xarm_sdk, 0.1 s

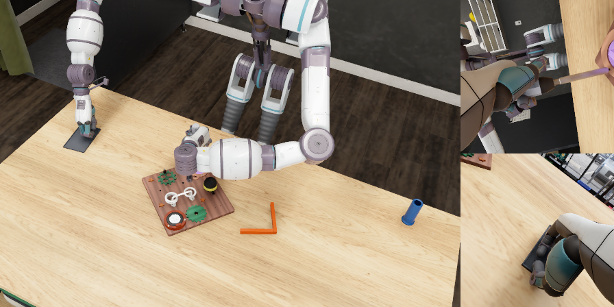R 488 -527 762, -6 9 -99, 94 35 -2, 1, tips 24 42 133, 27 74 136, 8 54 92. L 426 -102 913, -48 -80 -36, 87 -47 -11, 0, tips 84 -118 98, 31 -42 82, 7 -44 70. Base. Camera 1550 543 2149, -64 -26 -72, -43 90 5
right.set_servo_cartesian([488.0, -526.5, 762.3, -178.7, -6.0, 110.6])
right.set_gripper_position(9)
right.move_thumb(23.9, 42.4, 133.4)
right.move_index(26.6, 74.0, 135.8)
right.move_middle(8.3, 54.1, 92.4)
left.set_servo_cartesian([425.6, -101.6, 913.2, -163.4, 68.2, 77.0])
left.set_gripper_position(0)
left.move_thumb(83.8, -117.8, 97.6)
left.move_index(31.2, -41.8, 81.9)
left.move_middle(7.1, -44.2, 70.4)
base.move(0.0, 0.0, 0.0)

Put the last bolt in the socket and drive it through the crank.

right.set_servo_cartesian([487.3, -527.1, 760.2, -178.7, -6.0, 110.5])
right.set_gripper_position(21)
right.move_thumb(24.8, 41.3, 135.2)
right.move_index(25.9, 74.6, 135.3)
right.move_middle(8.2, 54.2, 92.3)
left.set_servo_cartesian([425.9, -101.4, 910.8, -163.0, 68.5, 77.3])
left.move_thumb(83.9, -118.0, 98.0)
left.move_index(31.3, -44.3, 77.8)
left.move_middle(7.6, -48.6, 68.7)
